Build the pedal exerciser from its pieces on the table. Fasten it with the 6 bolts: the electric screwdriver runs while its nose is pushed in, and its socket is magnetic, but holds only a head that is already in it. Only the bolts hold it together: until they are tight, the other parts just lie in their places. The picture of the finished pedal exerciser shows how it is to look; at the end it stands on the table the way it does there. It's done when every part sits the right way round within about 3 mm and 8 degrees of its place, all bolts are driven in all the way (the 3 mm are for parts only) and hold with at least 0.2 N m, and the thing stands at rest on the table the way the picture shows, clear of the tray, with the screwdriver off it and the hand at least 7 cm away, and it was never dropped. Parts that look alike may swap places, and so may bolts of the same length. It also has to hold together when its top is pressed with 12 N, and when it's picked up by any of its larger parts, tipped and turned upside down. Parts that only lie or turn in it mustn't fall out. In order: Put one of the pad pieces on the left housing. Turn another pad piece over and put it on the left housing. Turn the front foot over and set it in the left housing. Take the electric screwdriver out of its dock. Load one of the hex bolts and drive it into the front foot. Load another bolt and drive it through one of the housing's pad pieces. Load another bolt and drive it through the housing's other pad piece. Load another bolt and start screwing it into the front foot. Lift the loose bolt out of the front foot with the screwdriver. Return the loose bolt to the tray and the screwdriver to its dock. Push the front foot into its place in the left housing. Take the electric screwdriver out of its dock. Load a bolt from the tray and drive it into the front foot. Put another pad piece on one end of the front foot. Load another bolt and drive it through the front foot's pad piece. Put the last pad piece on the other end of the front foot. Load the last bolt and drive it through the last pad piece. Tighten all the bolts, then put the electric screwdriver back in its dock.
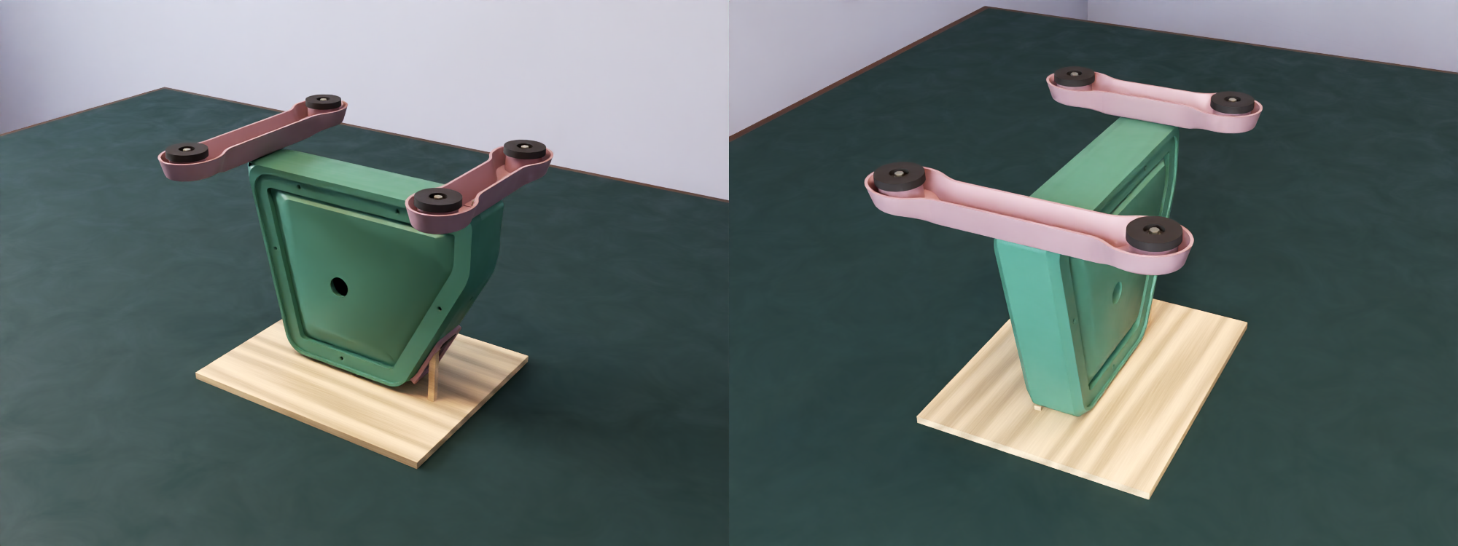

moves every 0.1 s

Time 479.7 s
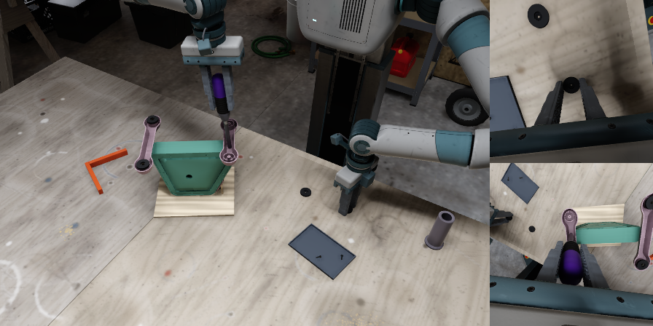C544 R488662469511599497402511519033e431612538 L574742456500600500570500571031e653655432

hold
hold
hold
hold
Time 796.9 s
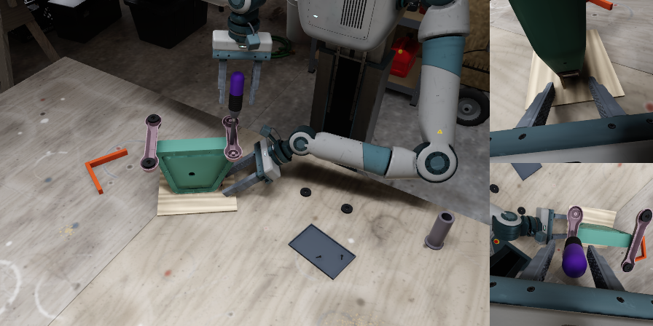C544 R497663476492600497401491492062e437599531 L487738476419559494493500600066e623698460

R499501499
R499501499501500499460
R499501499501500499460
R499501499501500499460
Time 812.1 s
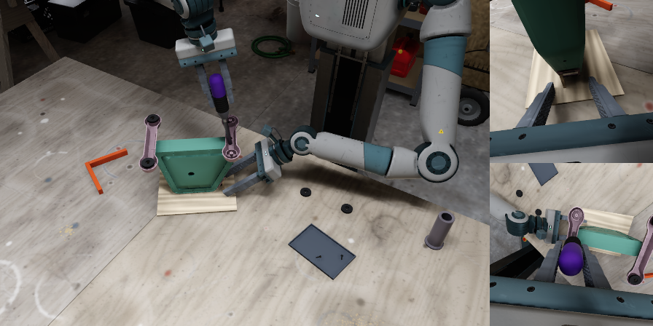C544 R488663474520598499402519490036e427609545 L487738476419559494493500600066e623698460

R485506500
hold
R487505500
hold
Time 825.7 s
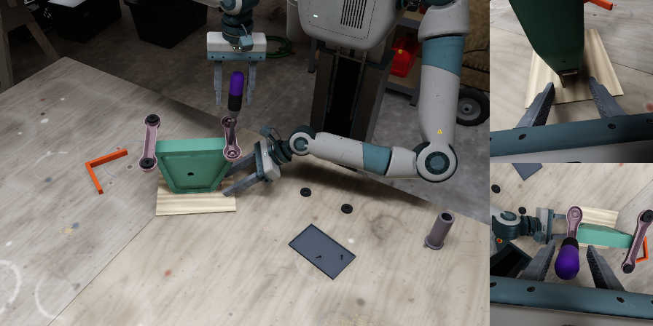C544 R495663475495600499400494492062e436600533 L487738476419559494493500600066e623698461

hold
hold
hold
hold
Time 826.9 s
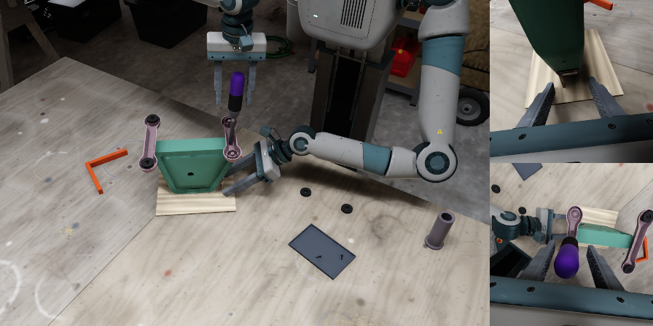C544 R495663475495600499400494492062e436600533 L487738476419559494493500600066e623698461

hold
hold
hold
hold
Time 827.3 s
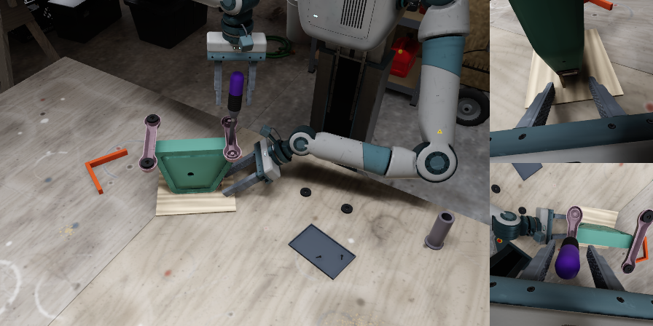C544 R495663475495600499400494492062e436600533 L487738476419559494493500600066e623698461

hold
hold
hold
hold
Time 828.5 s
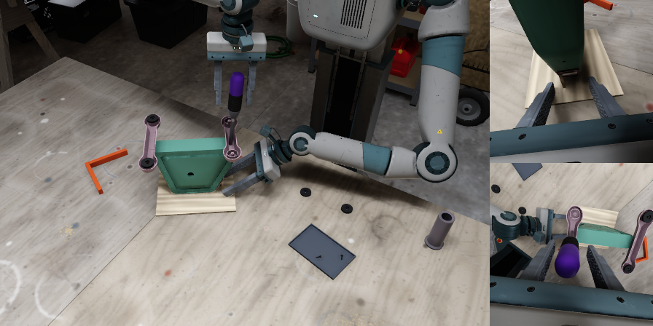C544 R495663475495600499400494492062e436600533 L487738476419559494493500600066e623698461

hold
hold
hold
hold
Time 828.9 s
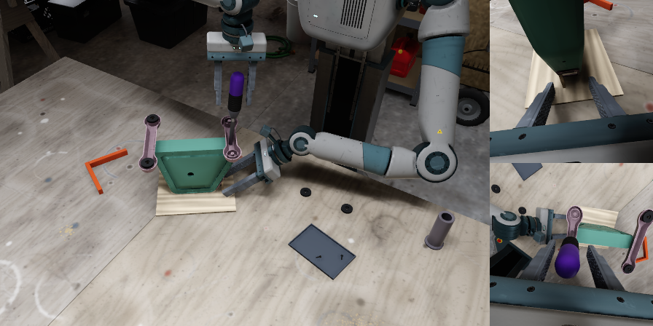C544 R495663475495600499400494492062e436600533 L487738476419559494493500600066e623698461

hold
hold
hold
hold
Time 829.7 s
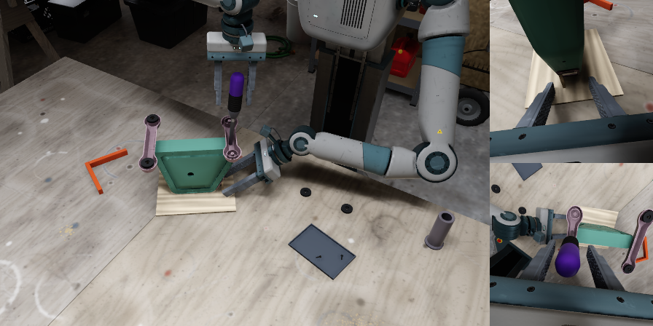C544 R495663475495600499400494492062e436600533 L487738476419559494493500600066e623698461

hold
hold
hold
hold
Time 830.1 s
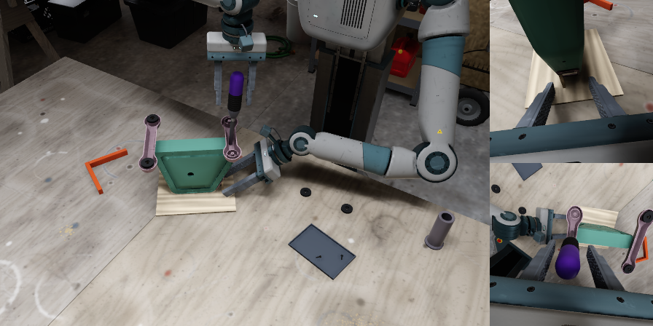C544 R495663475495600499400494492062e436600533 L487738476419559494493500600066e623698461

hold
hold
hold
hold
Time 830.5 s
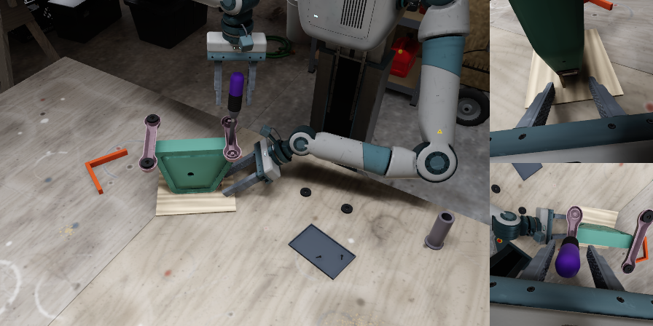C544 R495663475495600499400494492062e436600533 L487738476419559494493500600066e623698461

hold
hold
hold
hold
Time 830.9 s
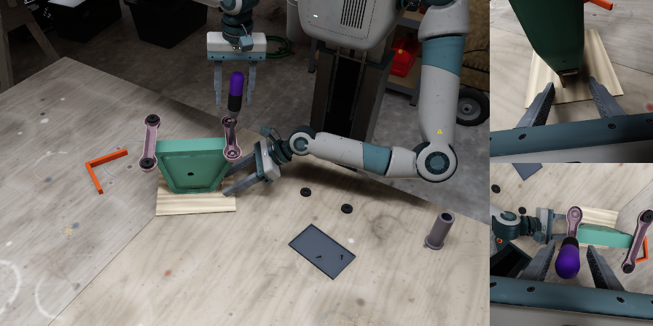C544 R495663475495600499400494492062e436600533 L487738476419559494493500600066e623698461

hold
hold
hold
hold
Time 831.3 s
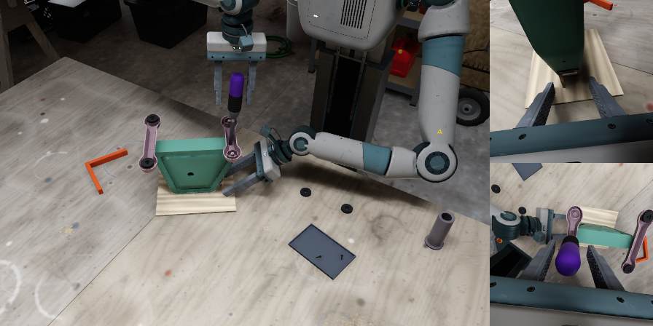C544 R495663475495600499400494492062e436600533 L487738476419559494493500600066e623698461

hold
hold
hold
hold
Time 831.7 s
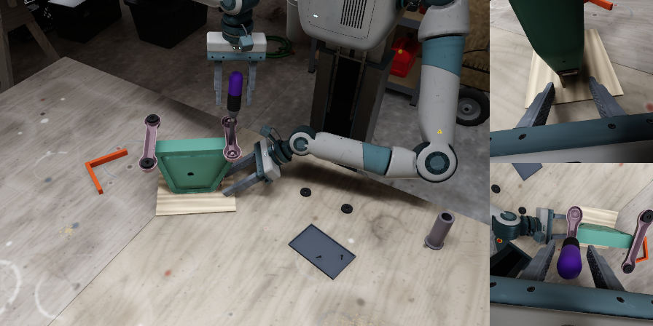C544 R495663475495600499400494492062e436600533 L487738476419559494493500600066e623698461

hold
hold
hold
hold
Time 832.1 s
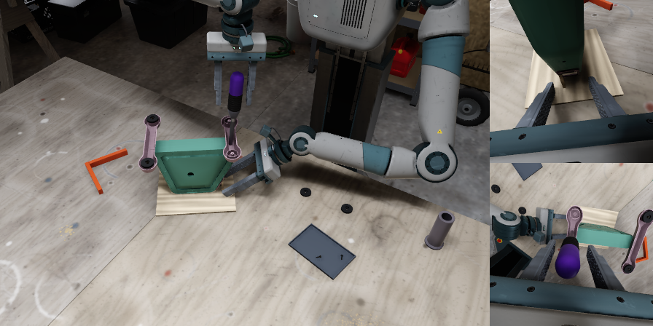C544 R495663475495600499400494492062e436600533 L487738476419559494493500600066e623698461

hold
hold
hold
hold
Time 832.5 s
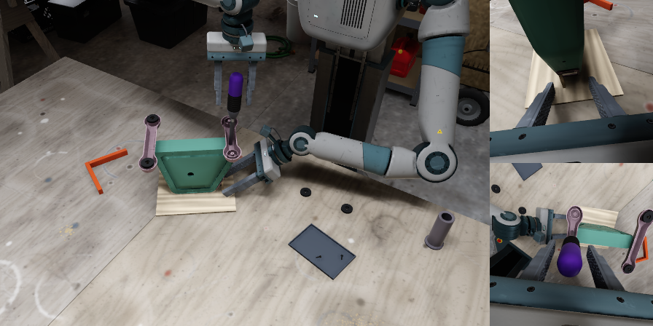C544 R495663475495600499400494492062e436600533 L487738476419559494493500600066e623698461

hold
hold
hold
hold
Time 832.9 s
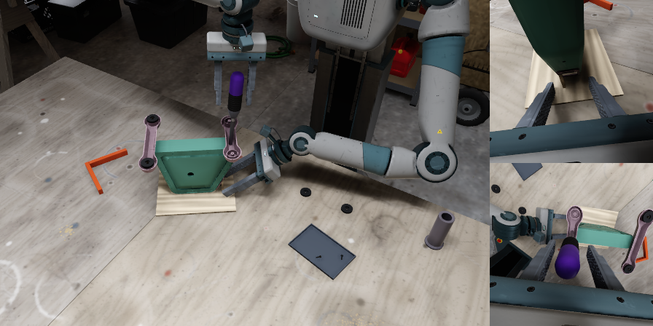C544 R495663475495600499400494492062e436600533 L487738476419559494493500600066e623698461

hold
hold
hold
hold
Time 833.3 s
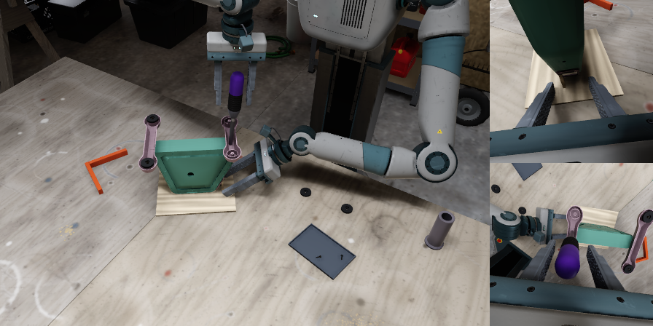C544 R495663475495600499400494492062e436600533 L487738476419559494493500600066e623698461

hold
hold
hold
hold
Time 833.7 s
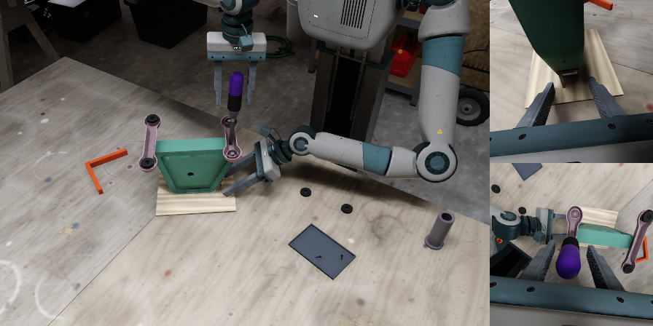C544 R495663475495600499400494492062e436600533 L487738476419559494493500600066e623698461

hold
hold
hold
hold
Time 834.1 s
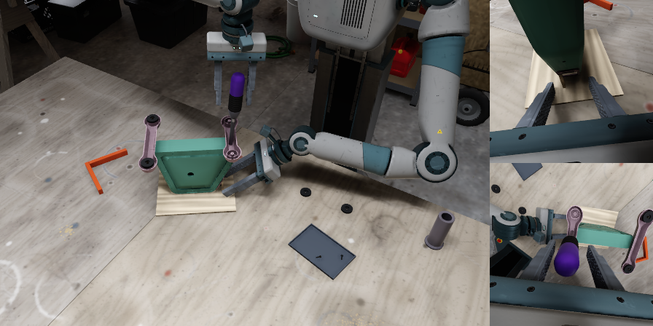C544 R495663475495600499400494492062e436600533 L487738476419559494493500600066e623698461

hold
hold
hold
hold
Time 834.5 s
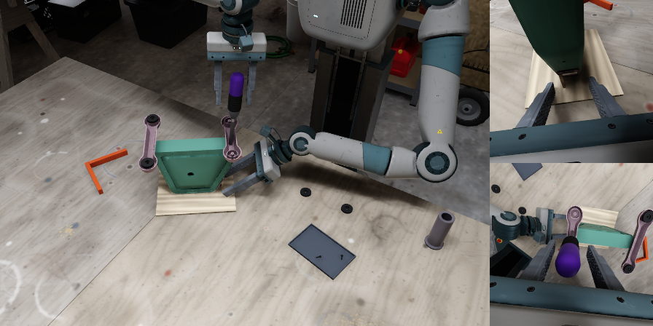C544 R495663475495600499400494492062e436600533 L487738476419559494493500600066e623698461

hold
hold
hold
hold
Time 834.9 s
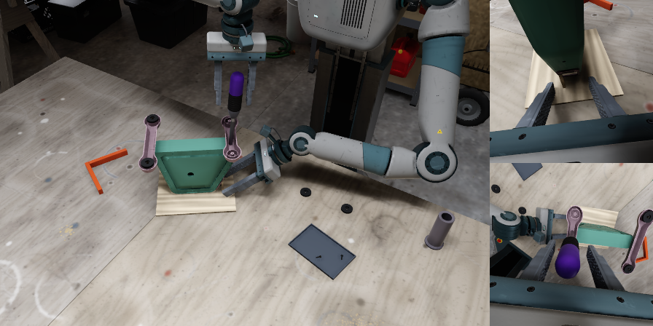C544 R495663475495600499400494492062e436600533 L487738476419559494493500600066e623698461

hold
R501501499500500501500
R502501498501500503460
R503500498501500504460
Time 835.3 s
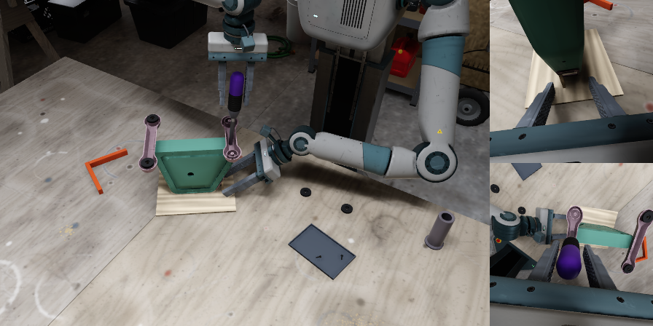C544 R495663475494600499401494492047e436600532 L487738476419559494493500600066e623698461

R502500498501500503460
R502500499500500501490
R500500499500500500490
R500500500500500499490
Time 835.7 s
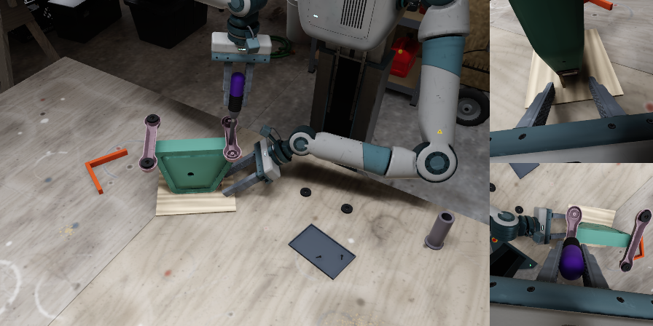C544 R496663475490600500401490492032e438599530 L487738476419559494493500600066e623698461

hold
hold
hold
R500500499
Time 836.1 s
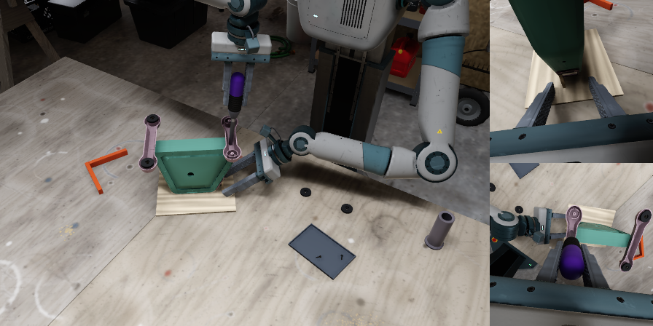C544 R496663475490600500401490492033e438599530 L487738476419559494493500600066e623698461

R500499499
hold
hold
R500500500
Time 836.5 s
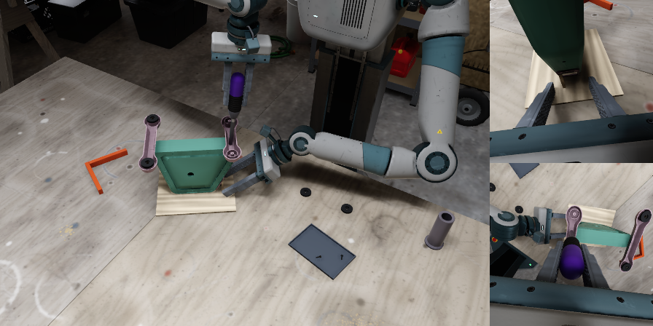C544 R496663475490600500401490492033e438599529 L487738476419559494493500600066e623698461

hold
hold
hold
hold
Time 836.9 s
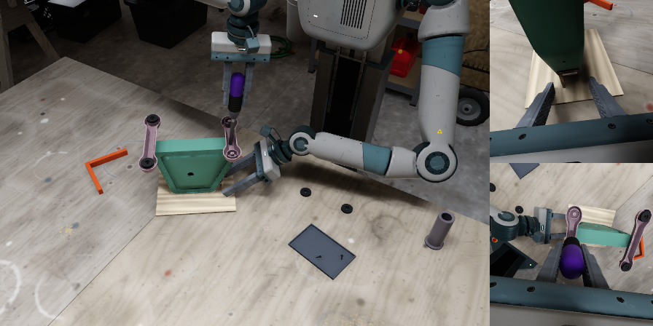C544 R496663475490600500401490492033e438599530 L487738476419559494493500600066e623698461

hold
hold
hold
hold
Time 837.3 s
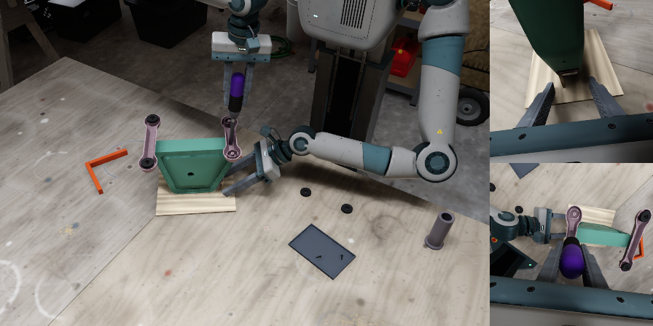C544 R496663475490599500401490492033e438599530 L487738476419559494493500600066e623698461

hold
hold
R499500500
hold
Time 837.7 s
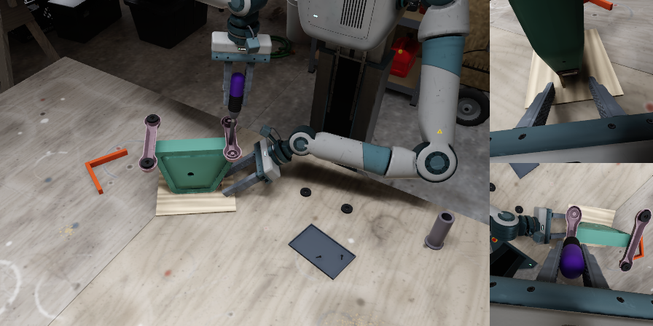C544 R496663475490600500401490492033e438599530 L487738476419559494493500600066e623698461

hold
R500501499
R500500499
hold
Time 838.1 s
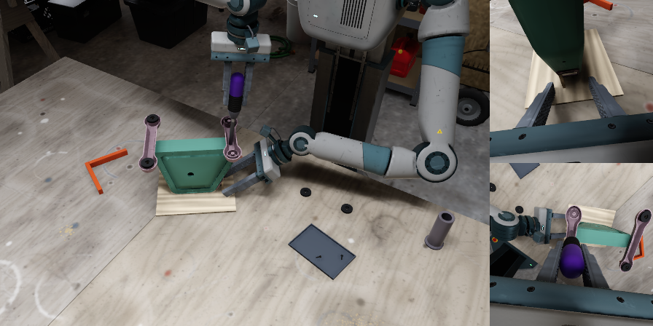C544 R496663475490600500401490492033e438599530 L487738476419559494493500600066e623698461

hold
hold
hold
hold
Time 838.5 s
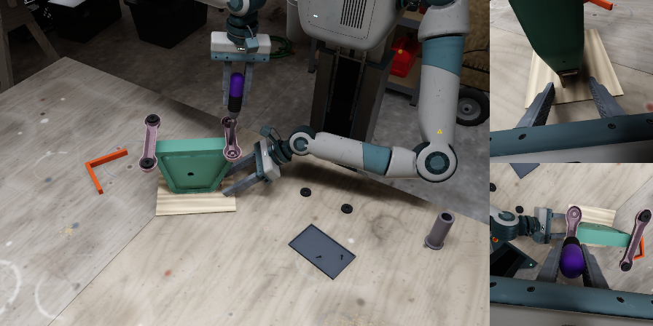C544 R496663475491600500401491492033e438599530 L487738476419559494493500600066e623698461

hold
hold
R500502500
R500501500
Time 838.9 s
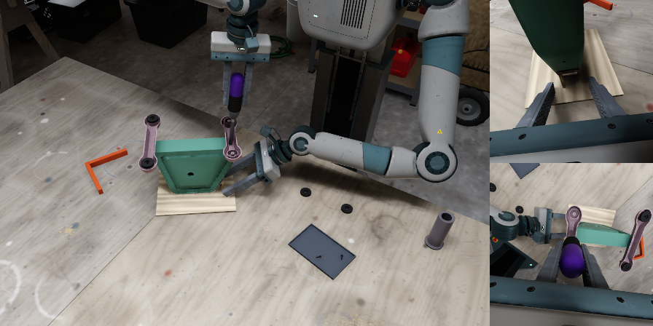C544 R496663475491600500401491492033e438599530 L487738476419559494493500600066e623698461

hold
hold
hold
hold
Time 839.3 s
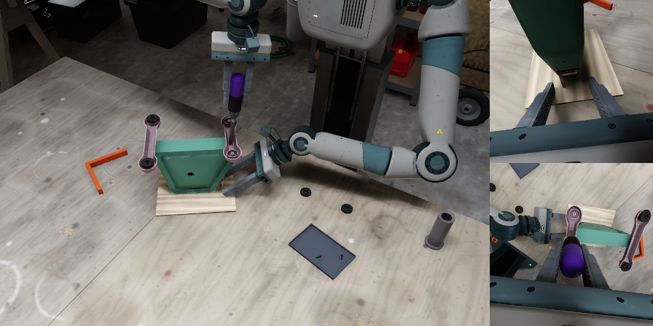C544 R496663475490600500401490492033e438599530 L487738476419559494493500600066e623698461

hold
hold
hold
hold
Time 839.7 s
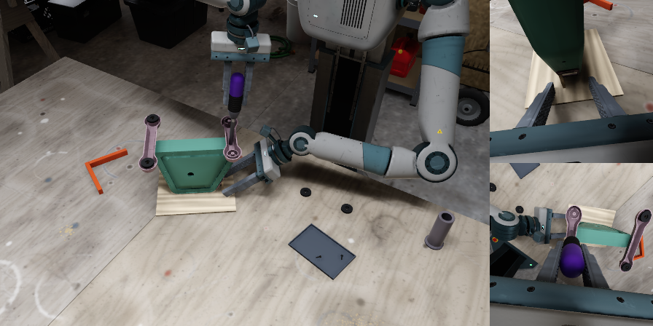C544 R496663475491600500401491492033e438599530 L487738476419559494493500600066e623698461

R500501499
R500502499
R500501499
hold
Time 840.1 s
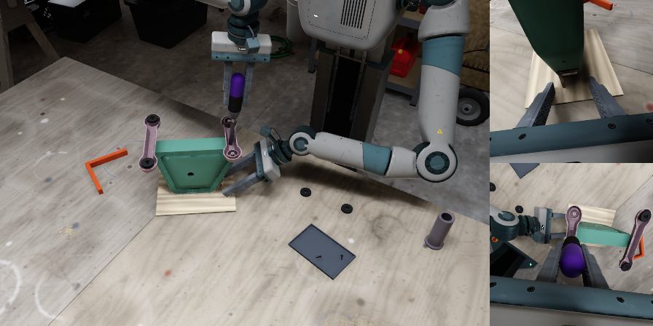C544 R496663475490600500401490492033e438599529 L487738476419559494493500600066e623698461

hold
hold
hold
hold
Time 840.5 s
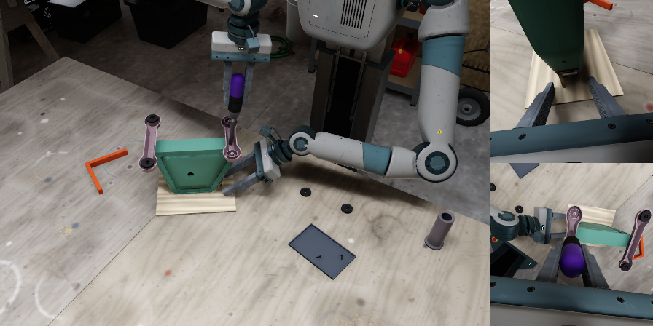C544 R496663475490599500401490492033e438599529 L487738476419559494493500600066e623698461

hold
hold
hold
hold
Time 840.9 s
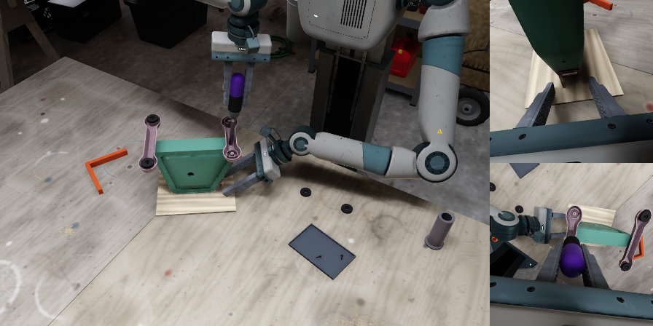C544 R496663475490600500401490492033e438599529 L487738476419559494493500600066e623698461

hold
R499501499
R496502497500500496500
R494503496502500494500
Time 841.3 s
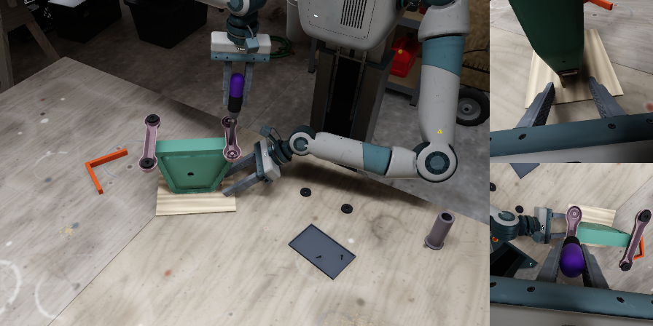C544 R495663474491600501401491492033e438599530 L487738476419559494493500600066e623698461

R494506496502500493500
R496509498
R498511499
R499511499
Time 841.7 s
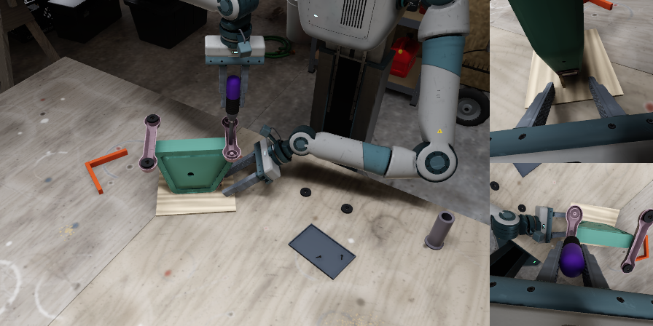C544 R494664474495600503400495492033e437601531 L487738476419559494493500600066e623698461

hold
R498510498
hold
hold
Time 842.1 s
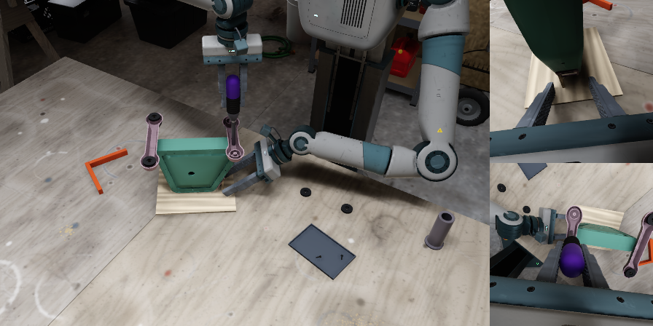C544 R495664474500600501400500490033e435603533 L487738477420559494493500600066e623698461

hold
hold
hold
hold
